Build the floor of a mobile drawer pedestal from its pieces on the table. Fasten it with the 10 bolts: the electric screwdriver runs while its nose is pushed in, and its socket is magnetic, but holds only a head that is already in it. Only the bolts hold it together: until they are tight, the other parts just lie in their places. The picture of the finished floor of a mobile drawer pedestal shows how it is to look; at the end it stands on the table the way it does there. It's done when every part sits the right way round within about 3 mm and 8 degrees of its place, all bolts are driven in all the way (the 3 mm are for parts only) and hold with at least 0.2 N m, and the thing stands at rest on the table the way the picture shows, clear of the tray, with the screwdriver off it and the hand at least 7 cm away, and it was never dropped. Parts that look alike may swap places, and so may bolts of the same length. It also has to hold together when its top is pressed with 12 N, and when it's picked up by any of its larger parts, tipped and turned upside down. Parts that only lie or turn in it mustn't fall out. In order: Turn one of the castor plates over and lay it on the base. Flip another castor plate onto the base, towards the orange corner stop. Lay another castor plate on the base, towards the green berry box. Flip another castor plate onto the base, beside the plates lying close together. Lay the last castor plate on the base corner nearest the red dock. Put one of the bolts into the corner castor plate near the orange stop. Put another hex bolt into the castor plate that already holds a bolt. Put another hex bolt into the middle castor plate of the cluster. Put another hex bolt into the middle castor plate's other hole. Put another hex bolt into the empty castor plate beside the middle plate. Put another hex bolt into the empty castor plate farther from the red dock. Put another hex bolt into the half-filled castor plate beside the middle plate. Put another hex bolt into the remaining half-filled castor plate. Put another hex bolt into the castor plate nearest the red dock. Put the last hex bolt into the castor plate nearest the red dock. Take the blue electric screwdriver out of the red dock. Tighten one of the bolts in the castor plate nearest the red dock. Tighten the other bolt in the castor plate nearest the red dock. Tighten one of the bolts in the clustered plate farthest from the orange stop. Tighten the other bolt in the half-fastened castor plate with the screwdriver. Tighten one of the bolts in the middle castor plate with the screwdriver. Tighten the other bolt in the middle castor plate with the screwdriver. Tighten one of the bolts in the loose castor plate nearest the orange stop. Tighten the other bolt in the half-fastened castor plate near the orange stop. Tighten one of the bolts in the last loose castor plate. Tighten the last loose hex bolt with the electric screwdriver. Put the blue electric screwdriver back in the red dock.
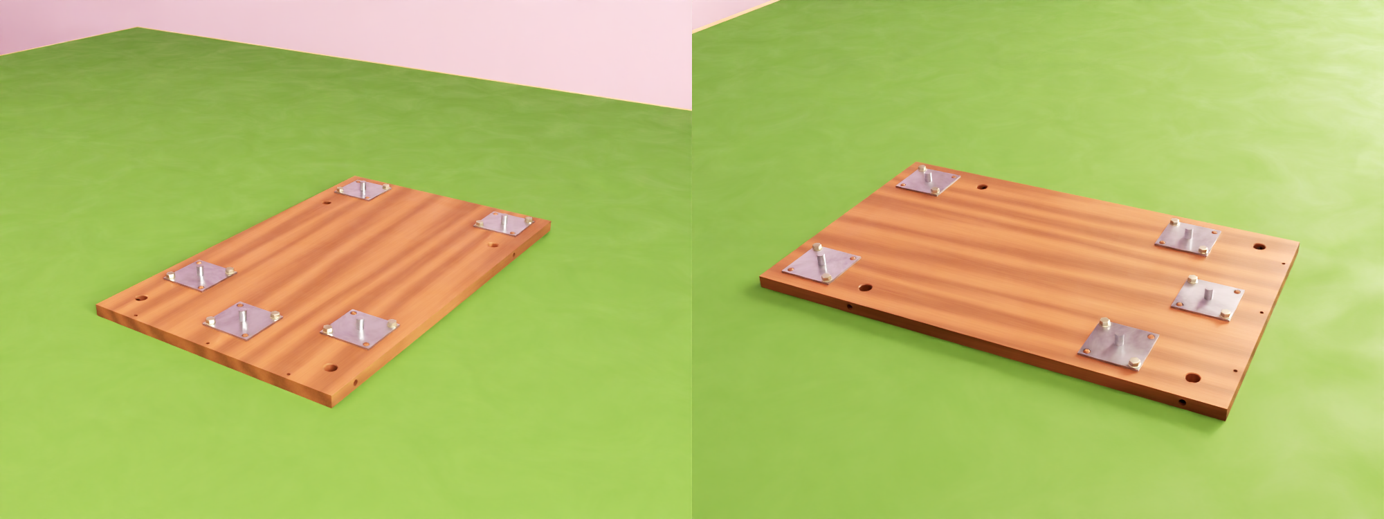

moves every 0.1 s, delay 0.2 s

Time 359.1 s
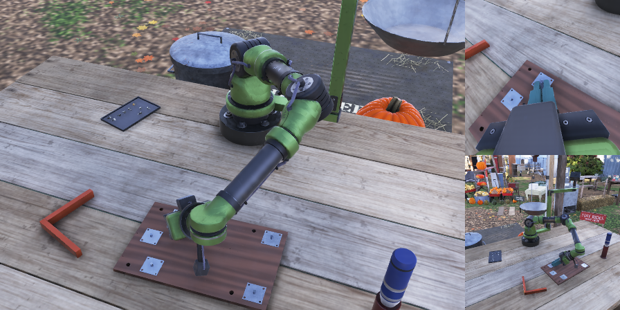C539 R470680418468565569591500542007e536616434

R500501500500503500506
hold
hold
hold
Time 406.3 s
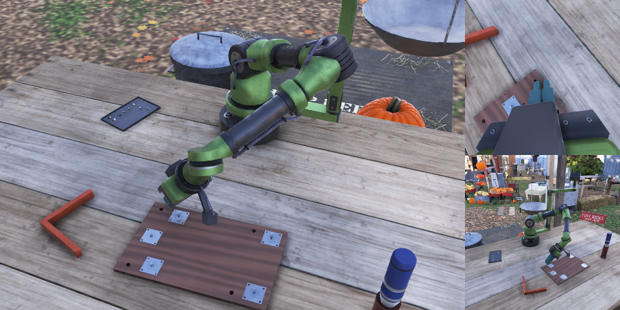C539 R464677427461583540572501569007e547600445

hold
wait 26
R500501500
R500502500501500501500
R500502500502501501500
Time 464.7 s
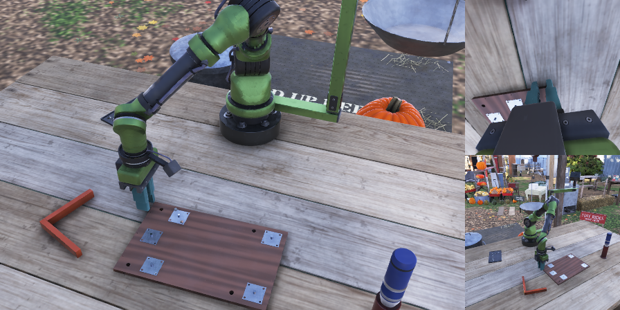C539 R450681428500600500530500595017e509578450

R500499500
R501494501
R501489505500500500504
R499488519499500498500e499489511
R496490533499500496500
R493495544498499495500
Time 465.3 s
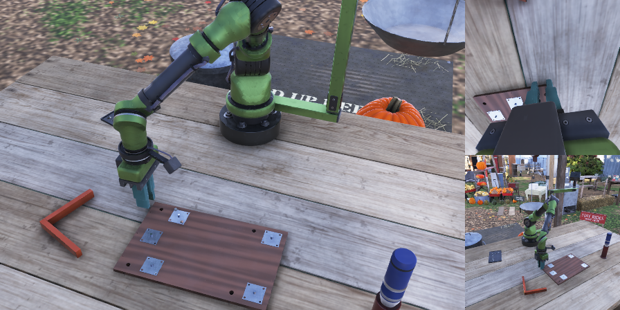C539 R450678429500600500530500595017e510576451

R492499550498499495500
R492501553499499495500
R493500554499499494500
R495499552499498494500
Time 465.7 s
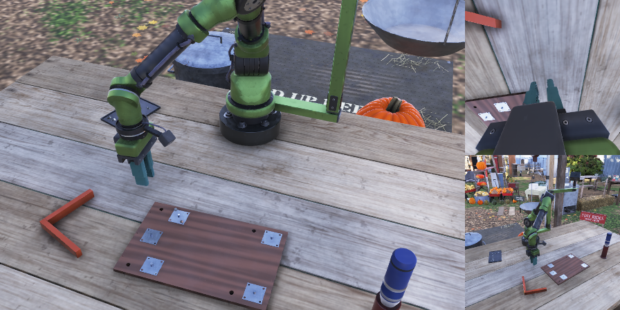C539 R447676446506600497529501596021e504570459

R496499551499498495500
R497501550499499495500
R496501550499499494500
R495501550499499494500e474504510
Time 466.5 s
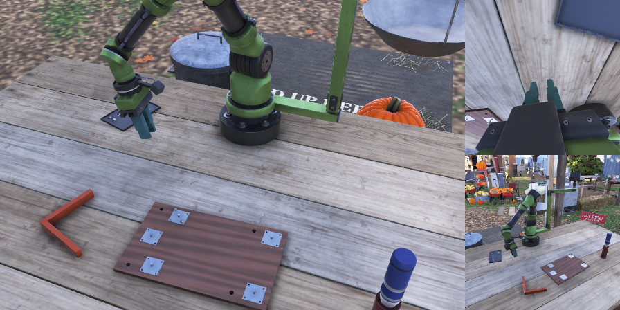C539 R443676490522597494525501597021e482566473

R494499553500499494500
R495499551500498495500
R496499546499498496500
R497504535499499496500
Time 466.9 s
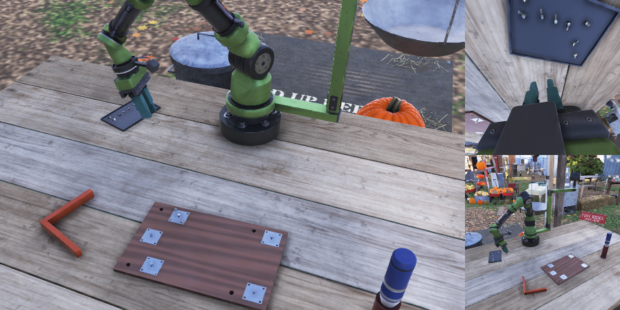C539 R441675513531595492524500597021e470570481

R498510522
R498511510
R498509503
R500505500
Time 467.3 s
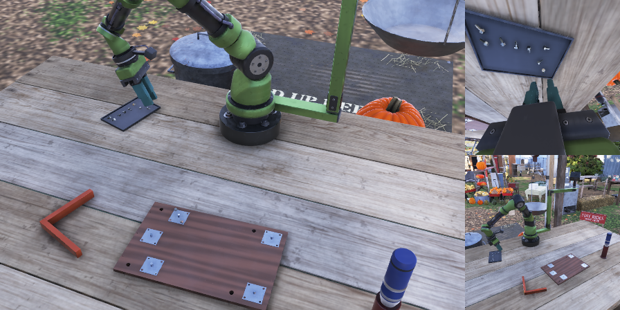C539 R440677528536593491522500597021e460575489

R500502500
hold
hold
hold
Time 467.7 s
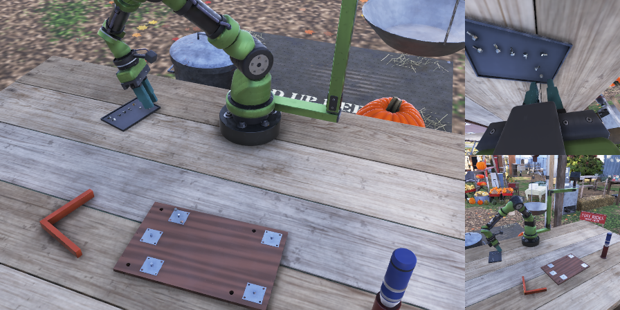C539 R439680529536593492522500597021e458576489

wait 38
R500500500500500499492
R500501500
R499502501500499500500
R499503501
R499504500500499500500
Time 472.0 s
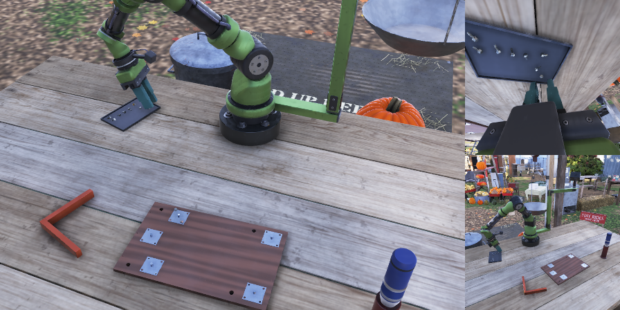C539 R439680529536593492522500597019e458576489

R500506500
R500506500
R500504500e497504497
R500503500
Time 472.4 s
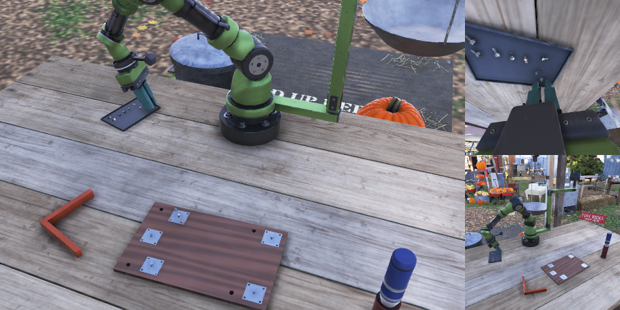C539 R439682529536593492521500598013e457577489

R499503500
hold
hold
R500502500500499500495
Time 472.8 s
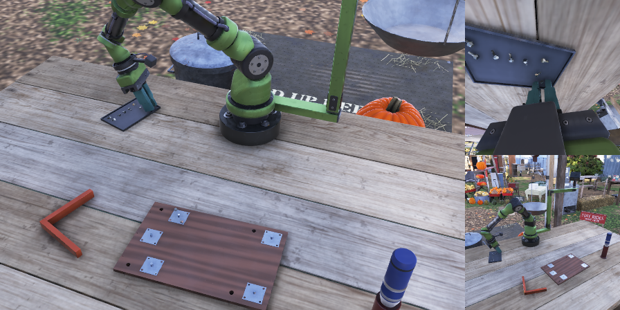C539 R439683529537593492521500598013e456579488

hold
hold
hold
hold
hold
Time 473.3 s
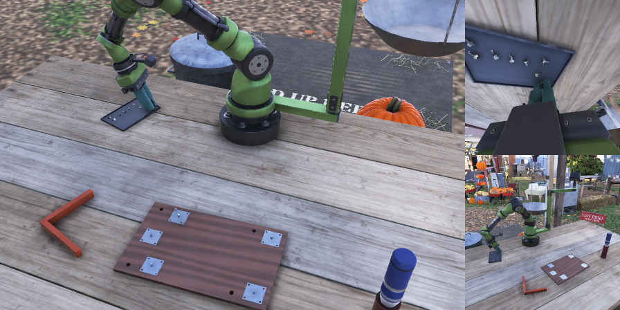C539 R439683529537593493520500598007e456579488

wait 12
R500501500
R500497500
R500492500
R502484493500501501500
R504478483
R506482469500501500500
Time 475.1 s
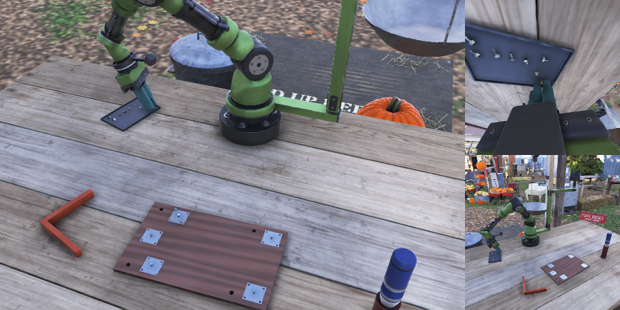C539 R439681529537593492520500598007e457578488

R508491458
R509498452500501499500
R508500451500502499500
R508501451e520496480
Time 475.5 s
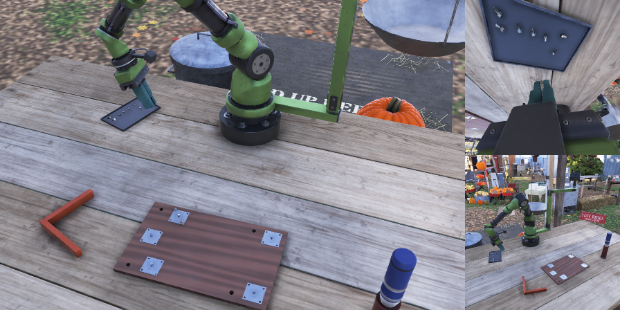C539 R441674517536593492522500598007e466571483

R508501451500501500500
R509500451499502500500
R508498451499502500500
R507498451
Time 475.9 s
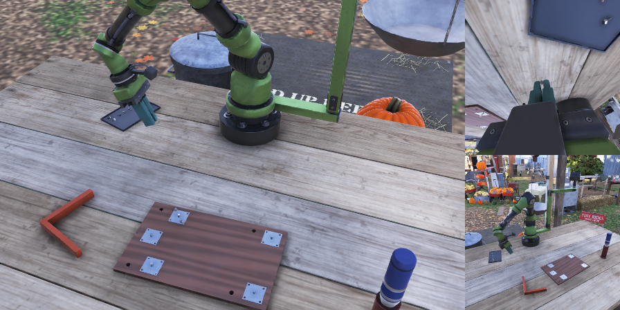C539 R445675496536593492523499597007e475569475

R507499450500501500500
R508499450500502500500e517503484
R508500451
R507500452499501500500
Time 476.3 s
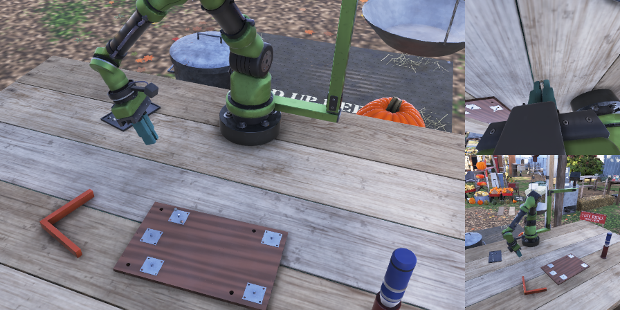C539 R448674475536593491525500597007e484568469

R505499451499502500500
R506498450
R508498450500501500500
R508500451500501500500
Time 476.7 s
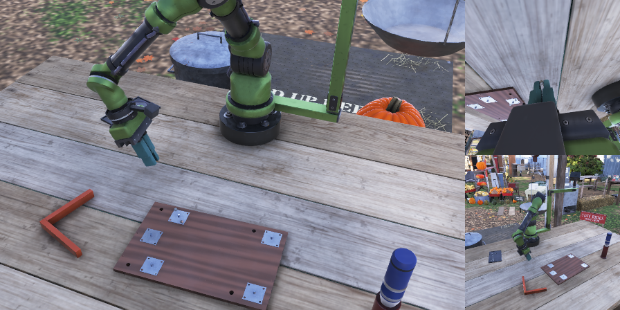C539 R451674454536593490528500596007e490570463

R508502454499502500500e510512482
R506507464
R504513476
R502514488
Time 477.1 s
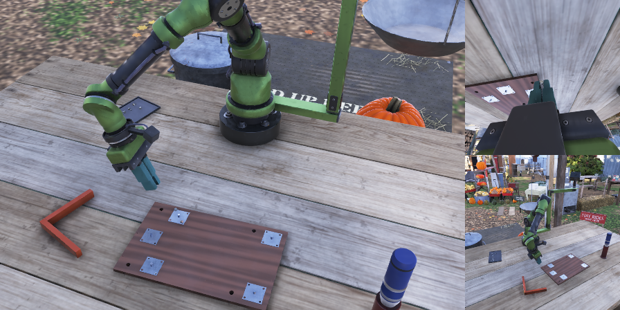C539 R454674433536593489530500596007e494574456

R501511496
R499506500
R500503501
hold
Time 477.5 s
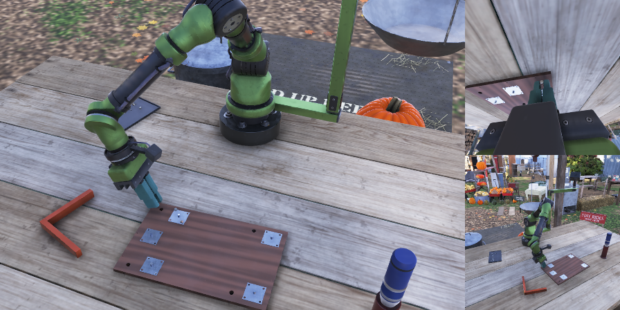C539 R456679426536593489530500595007e494578452

hold
hold
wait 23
R500502500
R500504500
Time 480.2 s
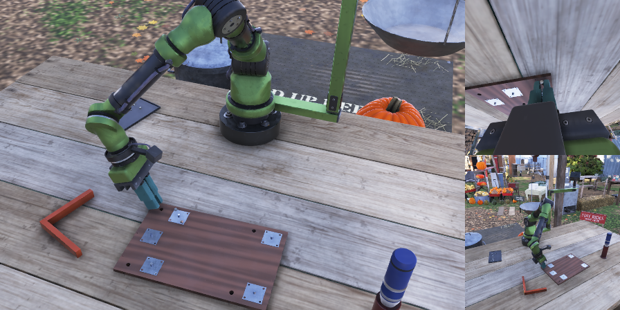C539 R456680427535593489530500595007e494579451

R500505500
R500503500500500500510
hold
hold
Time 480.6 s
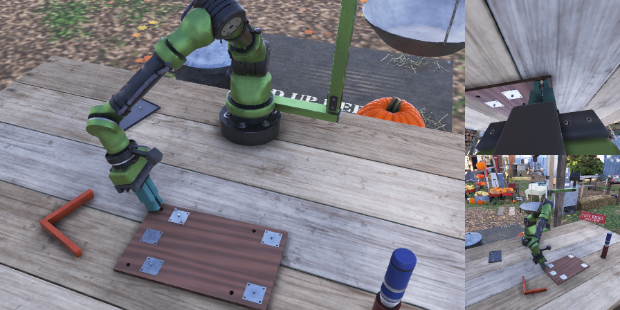C539 R456681427535593489530500595007e494579451

hold
hold
hold
hold
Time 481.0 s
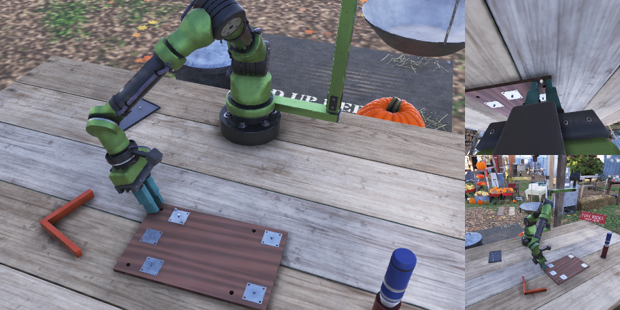C539 R456681427535593489530500595017e494579451

R498498500
R494499502500500499500
R489502505500500498500
R488505505500500498500
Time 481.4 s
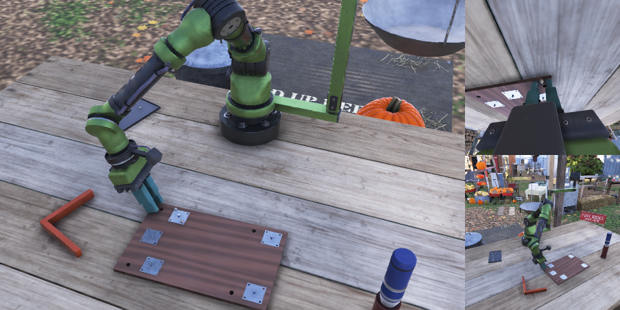C539 R455681427535593489530500595017e493579451

R490505503
R494503501499500499500
hold
hold
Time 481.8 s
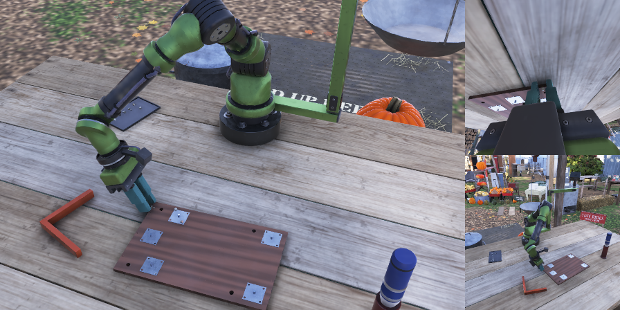C539 R451682428538592489530500595017e489582450

hold
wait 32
R500502501501501501500
R500503501
hold
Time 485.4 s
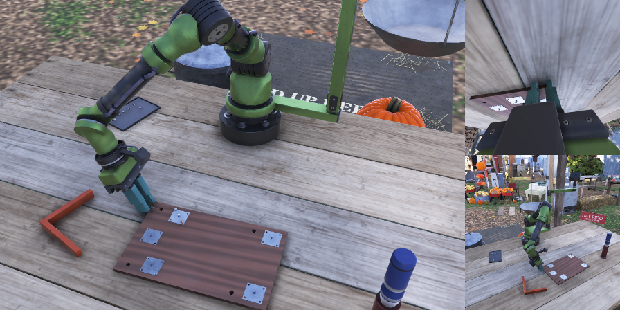C539 R450683428538592488530500595017e488582450

R500501500
R501502500
hold
hold
hold
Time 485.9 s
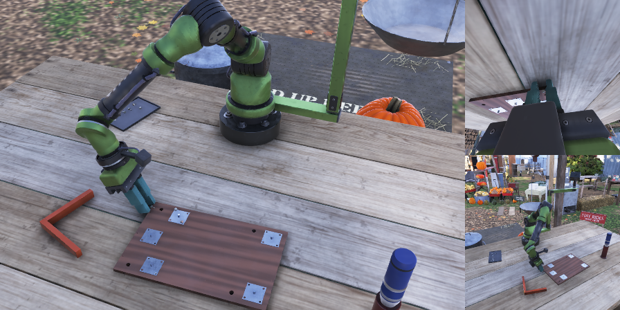C539 R450683429537592488531500595017e488582450

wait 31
R501502500500500500491
hold
hold
hold
hold
hold
hold
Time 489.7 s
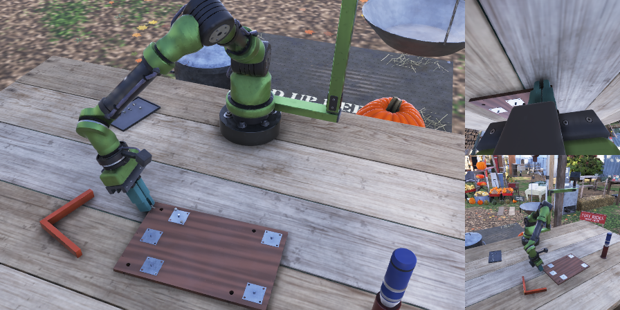C539 R450683429537592488531500595006e488582450

hold
hold
hold
hold
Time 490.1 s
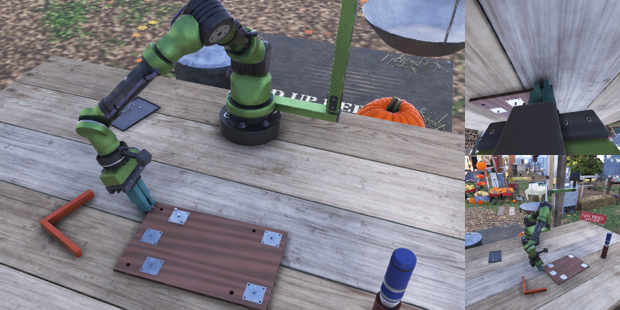C539 R450683429537592488531500595007e488582450

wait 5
R500500500
R500494499
R500488498501501503500
R500485495504505511500
R501486491508510519500
R501491487511513525500
R501496485514515528500e565513484
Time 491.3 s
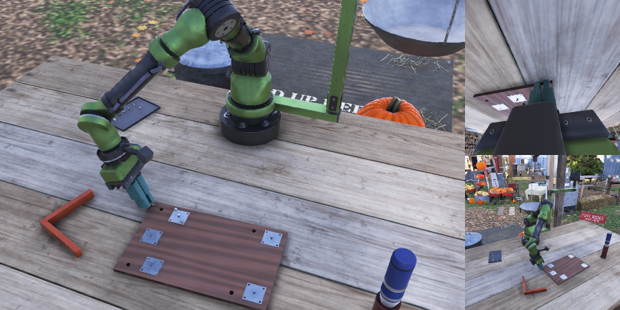C539 R450680428530595489534500594007e493579451

R501497484516516528500
R501496483517515527500
R501496483518515526500
R501498484518514524500
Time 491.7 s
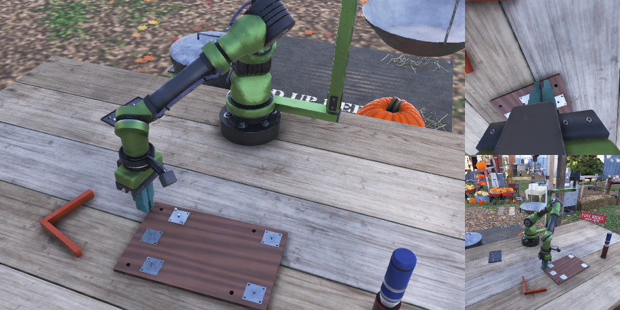C539 R451677422492599506553499585007e519583445

R501500487516512519500
R501503491512509514500
R501506495507505507500
R500508498
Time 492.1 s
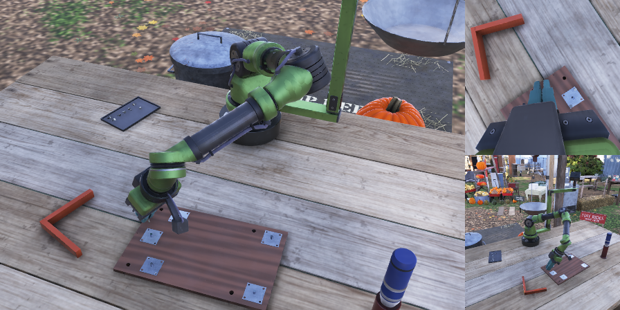C539 R451675415464586535569500572007e534605437

hold
R500502501500500500500
hold
hold
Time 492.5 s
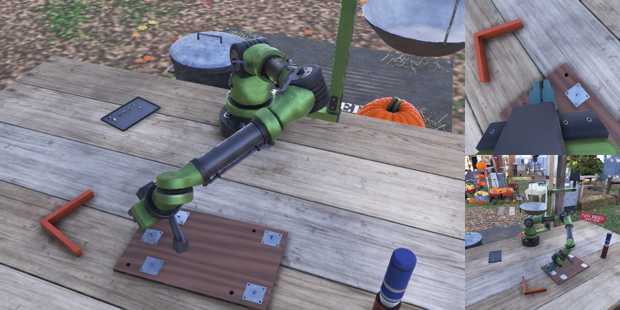C539 R451678414460581542572500569007e534611435

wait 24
R500501499
hold
R499502499
R499501499501500501500
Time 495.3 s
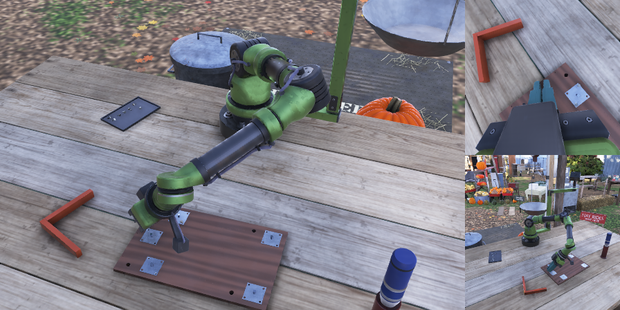C539 R451678414460581542572500569007e534611435

R500501500501501502500
R500501500501501502500
R500501500502501502500
R500501500503501502500
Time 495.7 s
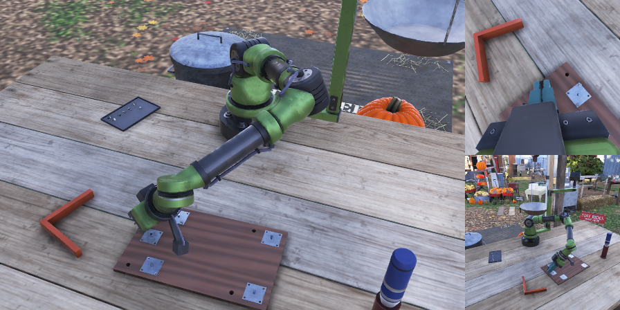C539 R451679414459580543573500569007e534612435

R500500500502501502500
R500500500502501502500
R501500500502501502500
R500500500503501502500
